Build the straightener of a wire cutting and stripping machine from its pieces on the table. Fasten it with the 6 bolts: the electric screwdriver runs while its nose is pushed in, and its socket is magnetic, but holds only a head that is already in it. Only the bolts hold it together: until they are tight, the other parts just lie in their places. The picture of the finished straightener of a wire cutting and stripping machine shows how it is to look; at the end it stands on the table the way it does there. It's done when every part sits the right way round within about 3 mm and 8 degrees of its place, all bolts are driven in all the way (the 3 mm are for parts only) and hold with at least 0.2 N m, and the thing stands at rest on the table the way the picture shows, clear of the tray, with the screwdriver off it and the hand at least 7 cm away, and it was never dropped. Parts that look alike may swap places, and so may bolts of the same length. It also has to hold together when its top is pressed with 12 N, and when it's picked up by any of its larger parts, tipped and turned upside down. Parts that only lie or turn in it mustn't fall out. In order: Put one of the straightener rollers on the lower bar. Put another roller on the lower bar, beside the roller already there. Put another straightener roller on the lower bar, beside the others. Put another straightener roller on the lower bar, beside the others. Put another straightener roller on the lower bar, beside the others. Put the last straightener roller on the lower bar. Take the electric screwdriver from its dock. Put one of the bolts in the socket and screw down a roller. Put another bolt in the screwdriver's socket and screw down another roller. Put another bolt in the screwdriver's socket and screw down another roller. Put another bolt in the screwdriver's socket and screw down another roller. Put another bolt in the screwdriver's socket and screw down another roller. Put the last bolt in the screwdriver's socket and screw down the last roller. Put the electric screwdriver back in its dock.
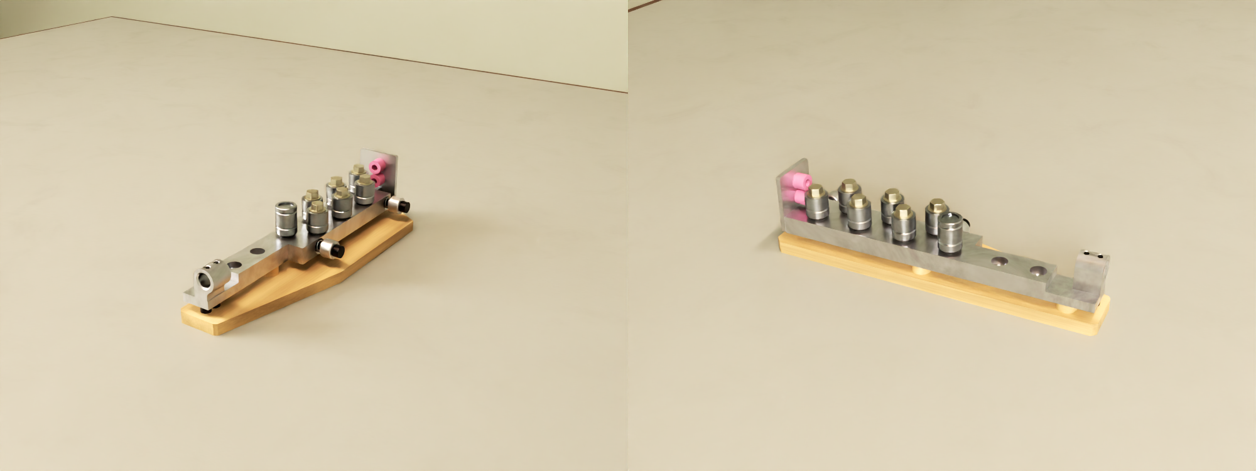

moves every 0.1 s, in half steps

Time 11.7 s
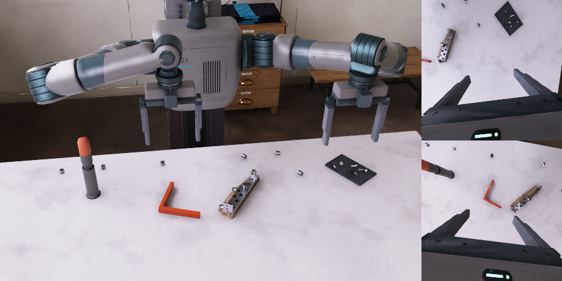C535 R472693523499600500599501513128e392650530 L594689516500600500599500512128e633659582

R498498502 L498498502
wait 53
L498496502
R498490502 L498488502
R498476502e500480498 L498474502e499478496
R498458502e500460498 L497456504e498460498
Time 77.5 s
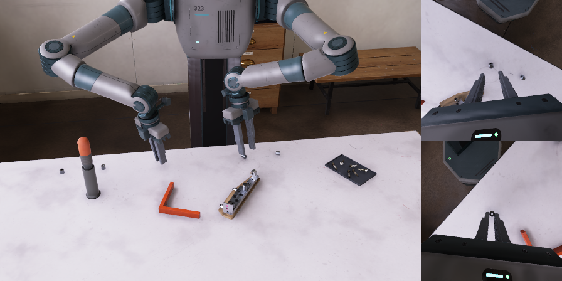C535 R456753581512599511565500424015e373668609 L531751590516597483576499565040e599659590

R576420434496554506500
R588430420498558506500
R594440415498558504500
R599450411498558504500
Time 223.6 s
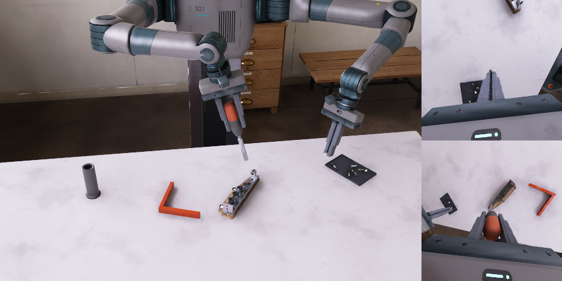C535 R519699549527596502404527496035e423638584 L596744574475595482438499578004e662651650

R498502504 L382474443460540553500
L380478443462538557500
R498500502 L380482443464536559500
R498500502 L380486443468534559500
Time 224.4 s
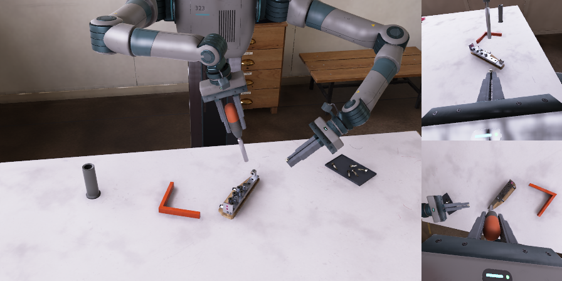C535 R519701549527596502404527496035e423638584 L559740557419555479475499597004e656670641

L365502454484534558500
R498500504 L365506462489534550500
R498498504 L369508470493530540500
R498498504 L386512483495522526500
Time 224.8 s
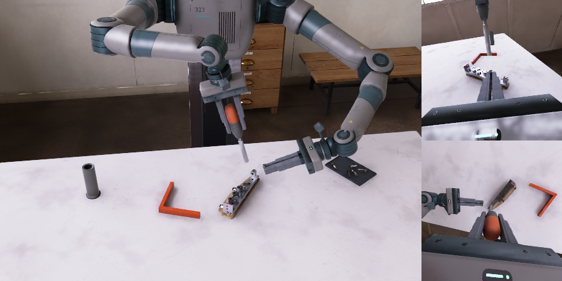C535 R519701549527596502404527496035e423639584 L539742551405531493493500600004e642689628

L408514491
R500498502 L442510496
hold
L488502502500500500500
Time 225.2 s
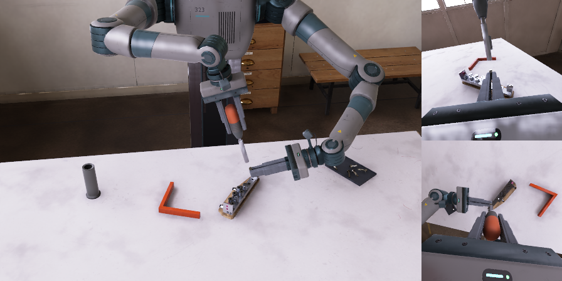C535 R519701549527596502404527496035e423639584 L530743550404527496496500600004e635695623

hold
hold
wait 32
R498498504
R500508504
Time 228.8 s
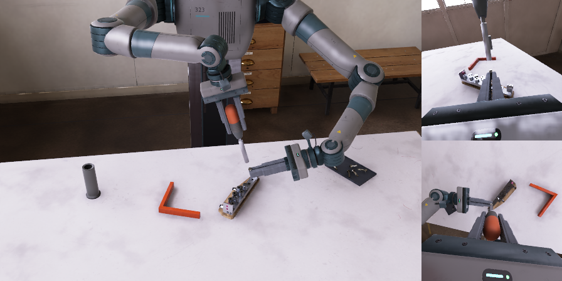C535 R519701549527596502404527496035e423640584 L530744550404527496496500600004e634696623

R504520504
R506530502
R508532502
R506524502
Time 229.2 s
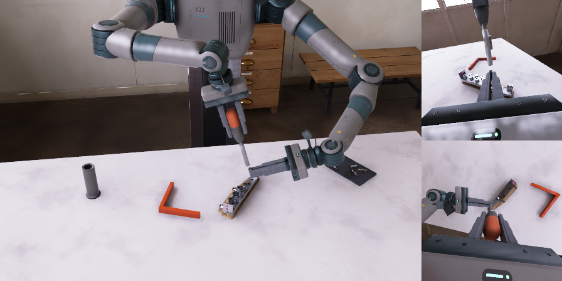C535 R520706549527596502404527496035e424642584 L530744550404527496496500600004e634696623

R504516502 L498496502
R500508502
R500504504
R500504504
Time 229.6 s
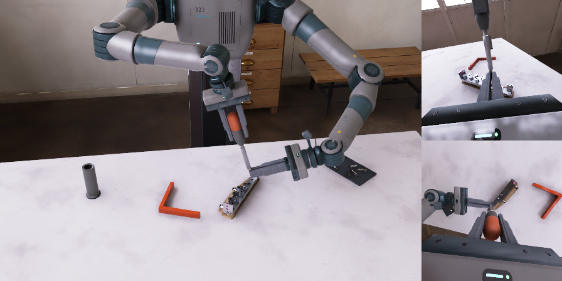C535 R521708549527596502404528496035e425643584 L530744550404528496496500600004e634695623

hold
R502504502
R504504502
R504508502
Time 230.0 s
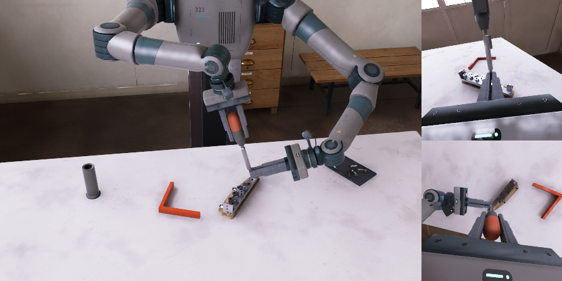C535 R521708549527596502404527496035e425643583 L530744550404528496496500600004e634695622

R502510504
R502512504
R500512504
R500512504
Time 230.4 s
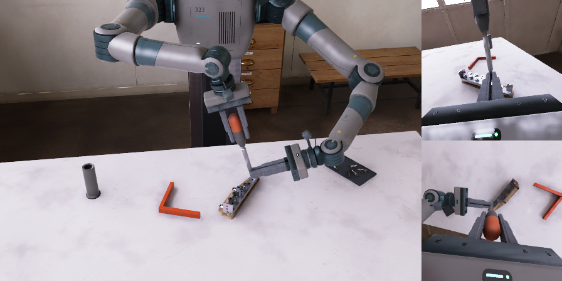C535 R522709549528596502404528496035e425644583 L530744550404528496496500600004e634695622

R502510504
hold
hold
hold
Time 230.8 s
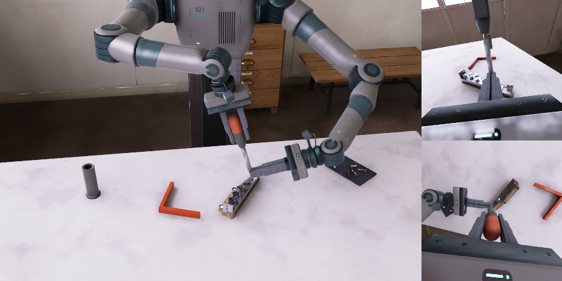C535 R522710549528596502404528496035e425645583 L530744550404528496496500600001e634695622

hold
R500500504
R498498502
R496494504
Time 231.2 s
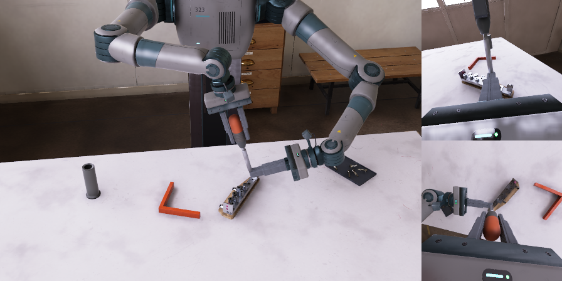C535 R522710549528596502404528496035e425645583 L530744550404528496496500600001e634695622

R496494502
R498494502
hold
hold
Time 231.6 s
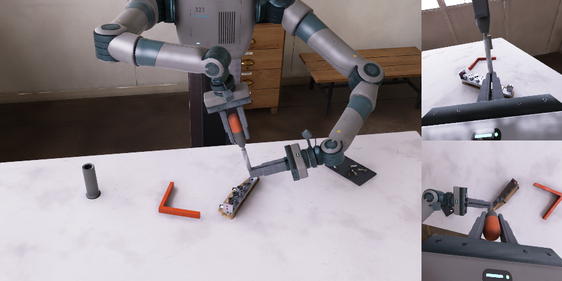C535 R522710549528596502404528497035e425644583 L530744550404528496496500600004e634695622

hold
hold
hold
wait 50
L498498502500500500515
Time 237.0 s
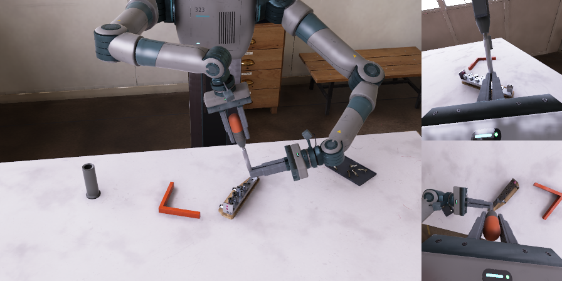C535 R522710549527596502404527496035e425644583 L530744550404528496496500600004e634695623

L498498502500500500512
hold
hold
hold
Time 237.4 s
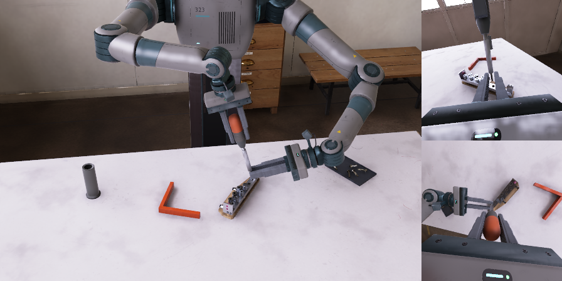C535 R522710549527596502404527496035e425644583 L530744550404527496496500600016e634695622

hold
R494494504
R484488502
R470484497 L498500502500500498500
R459484481 L496512502500500492500
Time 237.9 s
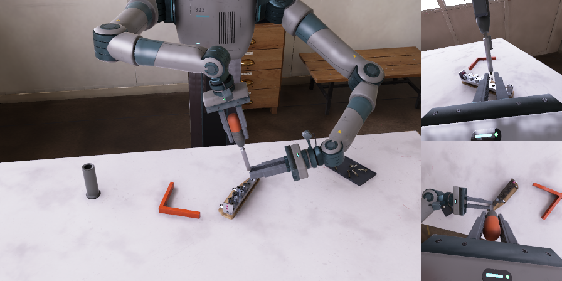C535 R520709549527596502404527496035e424644584 L530744550404528496496500600016e634695622

R451490465 L494522502500502484484
R449496453 L494532502501502478500
R455504451 L496534502501502476500
R469514463498502500500 L498530502e491480478
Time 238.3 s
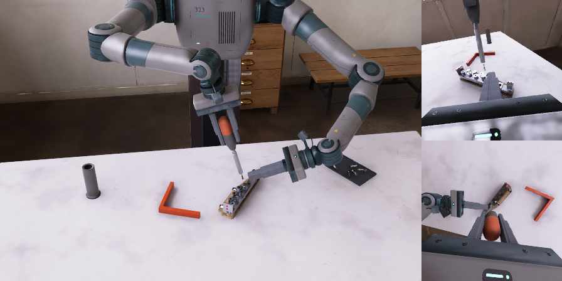C535 R513709542527596502404528496035e421645584 L529748550407536497497500600000e633693620

R483518479 L498526502
R492516494 L498518502
L498514502
L500510502
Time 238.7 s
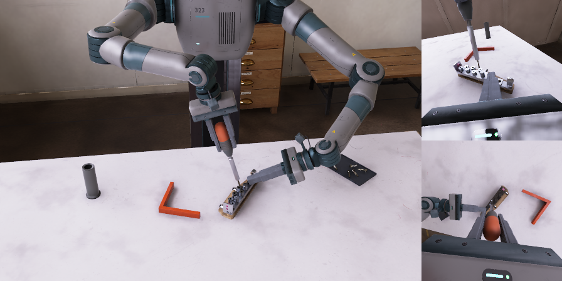C535 R512712540527596501404527497035e420646584 L529752550408540497497500600000e633692619

L500508502
L500508502500500498500
hold
hold
hold
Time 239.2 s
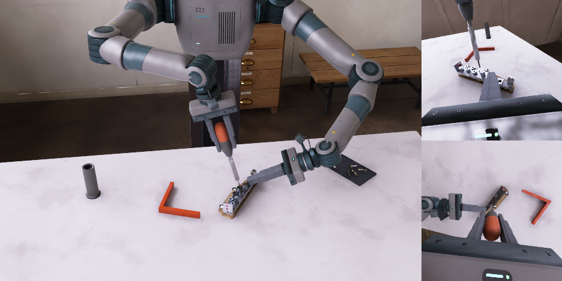C535 R511712540527596501404527497035e420647584 L529752549408539497497500600000e632692619

hold
hold
hold
hold
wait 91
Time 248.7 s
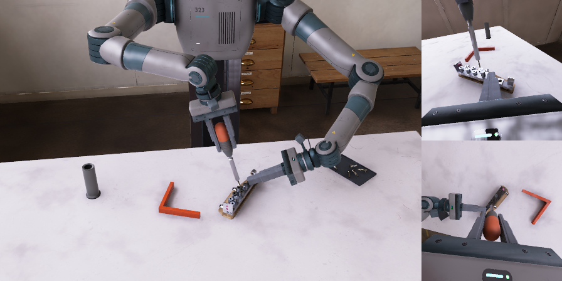C535 R511712540527596501404527497035e420647584 L529752549408539497497500600000e632692619

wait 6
R496500502500498498500
R494504502
R492506502
R494506502500498500500
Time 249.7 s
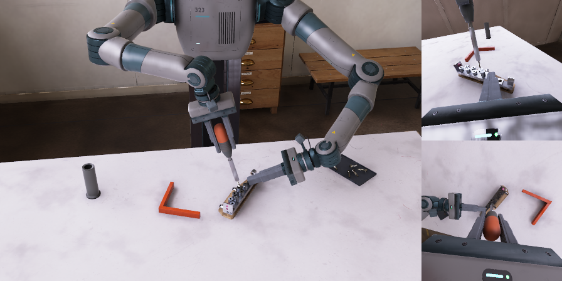C535 R511713540528596502404528496035e419647584 L529752549408539497497500600000e632692619

R496506502
R498506502
R498504502
R498502502
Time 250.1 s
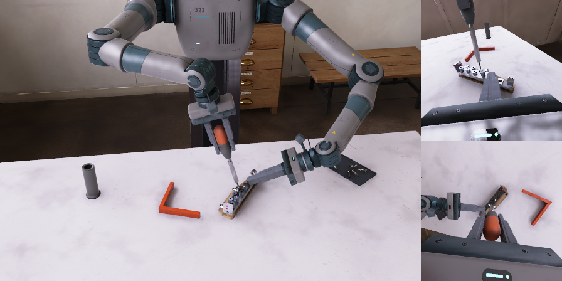C535 R511714540528596502404528496035e419648584 L529752549408539497497500600000e632692619

R496502502
hold
R496500502
hold
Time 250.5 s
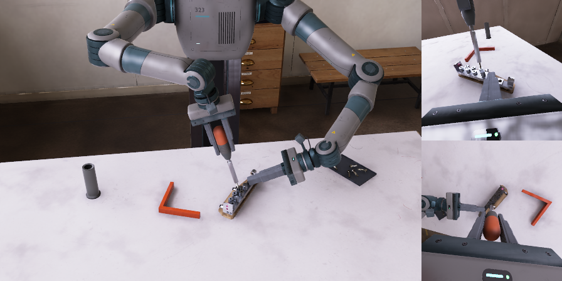C535 R510715540528596502404528496035e419649584 L529752549408539497497500600000e632692619

R498498502500500502500
R502496500500500506500
R508494500500500512500
R516492500500500516500
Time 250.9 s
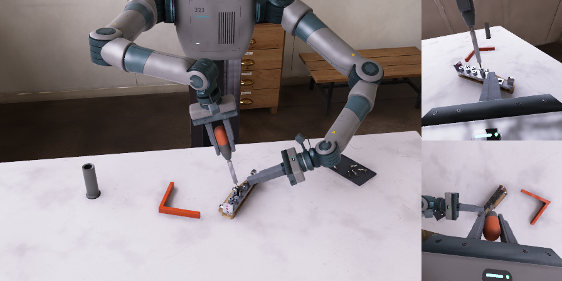C535 R511715540524597502403524496035e421648584 L529752549408539497497500600000e632692619

R524490503497500520500
R530492503497500524500
R534492503497500526500
R534494503499500526500
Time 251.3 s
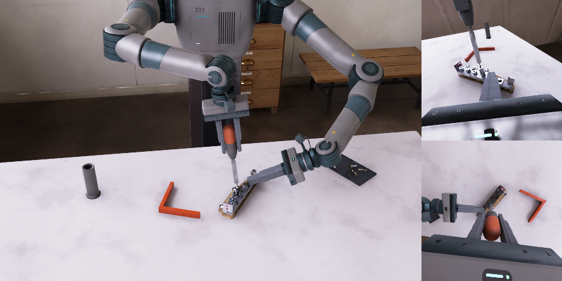C535 R516714540512599501401512496035e432644582 L529752549408539497497500600000e632692619

R532494505499500524500
R526494505497500520500
R518494505498500514500
R510496502
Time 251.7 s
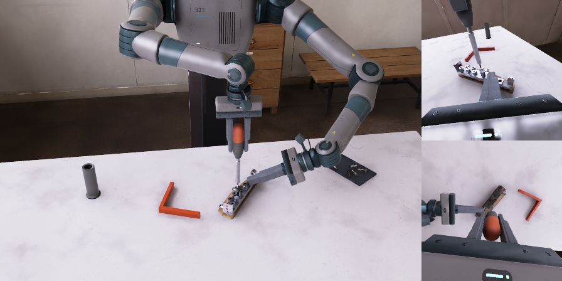C535 R520714540501600501400501495035e444641582 L529752549408539497497500600000e632692619

hold
R500498502
hold
hold
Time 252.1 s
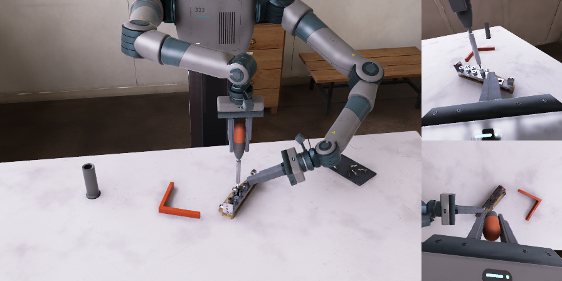C535 R521714540500600501400501496035e446641582 L529752549408539497497500600000e632692619

hold
hold
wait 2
R498498502
R498502502
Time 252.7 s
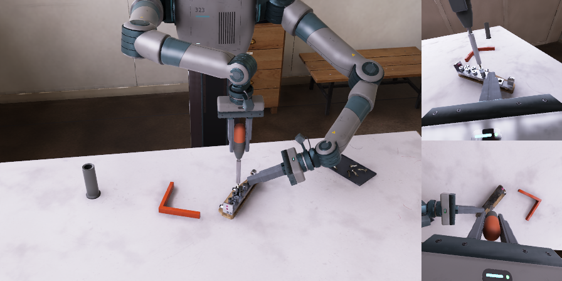C535 R521714540501600501400501495035e446641582 L529752549408539497497500600000e632692619

R498504502
R498508502
R498508502
R498510502
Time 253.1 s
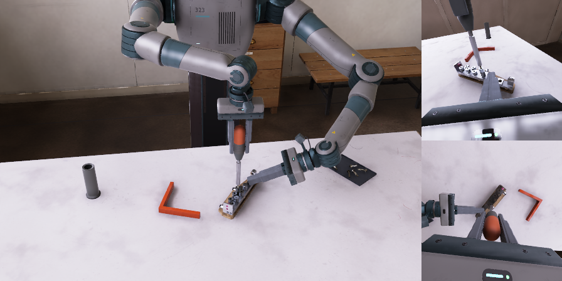C535 R521716540500600501400501495035e446642582 L529752549408539497497500600000e632692619

R498508502
R498506502
R498504502
hold
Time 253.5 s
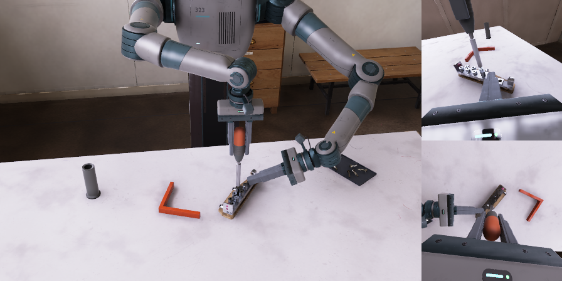C535 R521717540501600501400501495035e446643582 L529752549408539497497501600000e632692619

R498502502
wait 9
R498498502
R496496500
hold
R498498498
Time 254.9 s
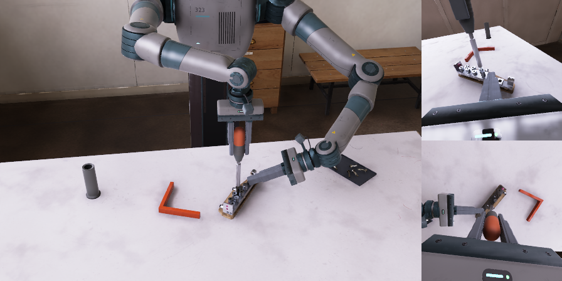C535 R520717540501600501400501495035e445643582 L529752549408539497497500600000e632692619

R500498500
R500498502
R502500504500500502500
hold
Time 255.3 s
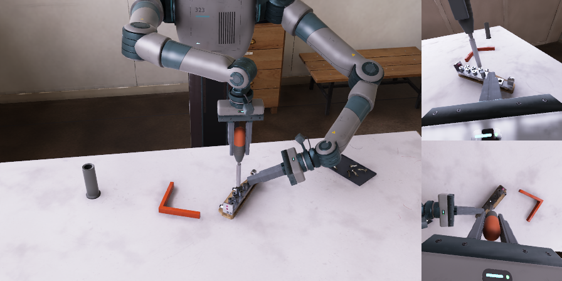C535 R521717540500600500400500495035e446643582 L529752549408539497497500600000e632692619

R500498506
R498498506
R494498506
hold
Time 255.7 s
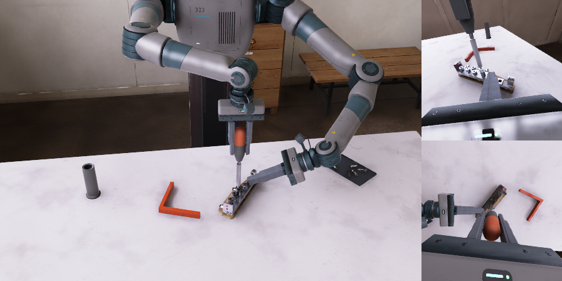C535 R521717541500600500400500496035e446643582 L529752549408539497497500600000e632692619

R492498500
R494498498
R494500496 L500510506
R496502496
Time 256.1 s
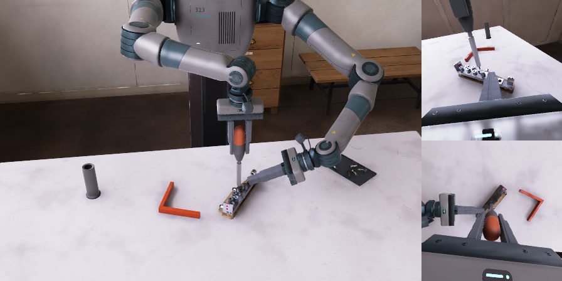C535 R521716540502600501400502495035e445643582 L529752549408539497497501600000e632692619

R500504496
R500502500
R498500504
hold
